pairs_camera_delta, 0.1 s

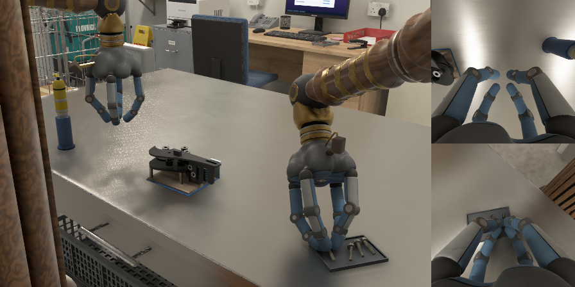R 201 172 815, 5 95 -31, -76 24 60, 7, tips 0 -10 179, 11 2 180, 2 17 178, -17 -1 178. L -254 -72 1190, -1 93 37, -100 2 -8, 29, tips 0 24 179, 24 0 179, 0 -24 179, -23 1 179. Base. Camera 488, 1 -93 -37

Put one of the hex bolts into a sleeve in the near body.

R: position x=+0 y=-1 z=+0 rotation rx=+0.0 ry=+0.0 rz=+0.1 grip=-3 thumb thumb_x=+0 thumb_y=+2 thumb_z=-1 index index_x=-5 index_y=-1 index_z=-3 middle middle_x=-2 middle_y=-2 middle_z=-1 ring ring_x=+3 ring_y=+2 ring_z=-1 | L: position x=+0 y=+0 z=+0 grip=-1 thumb thumb_x=+0 thumb_y=+0 thumb_z=+0 index index_x=+0 index_y=+0 index_z=+0 middle middle_x=+0 middle_y=+0 middle_z=+0 ring ring_x=+0 ring_y=+0 ring_z=+0 | base forward=+0 left=+0 turn_left=+0.0
